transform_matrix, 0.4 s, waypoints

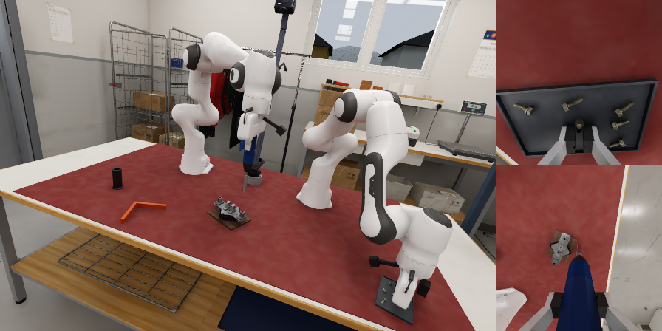R 509 97 362, 0 0 -100, 100 -1 0, 34. L 572 646 17, 0 0 -100, -93 37 0, 8. Camera 1262 304 576, -90 -25 -35, -31 94 13
right matrix: 0.006 1.000 0.000 0.509 1.000 -0.006 0.000 0.097 0.000 0.000 -1.000 0.362; gripper: 0.034
left matrix: -0.369 -0.929 0.001 0.572 -0.929 0.369 -0.004 0.646 0.003 -0.002 -1.000 0.017; gripper: 0.008

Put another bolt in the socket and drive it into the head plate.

right matrix: 0.006 1.000 0.000 0.509 1.000 -0.006 0.000 0.097 0.000 0.000 -1.000 0.363; gripper: 0.024
left matrix: -0.369 -0.929 0.001 0.572 -0.929 0.369 -0.004 0.646 0.004 -0.002 -1.000 0.016; gripper: 0.000
